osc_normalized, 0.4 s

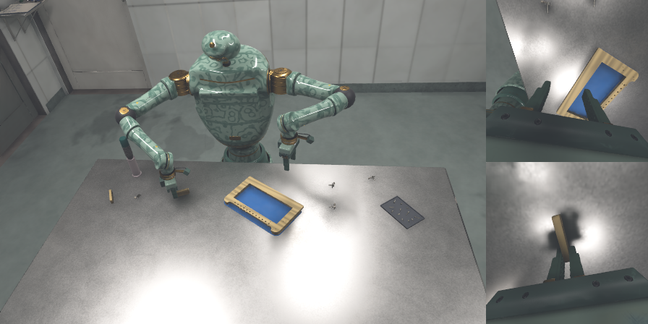R 512 -228 21, 0 0 -100, 91 42 0, 10. L 443 298 175, -1 0 -100, 95 -31 -1, 62. Base. Camera 1657 405 1282, -72 -18 -66, -15 98 -11

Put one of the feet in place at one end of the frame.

[0.016, 0.048, 0.242, 0.035, -0.020, 0.029, 1.00, 0.145, -0.207, 0.028, -0.168, 0.088, 0.404, 0.17, 0.000, 0.000, 0.000]
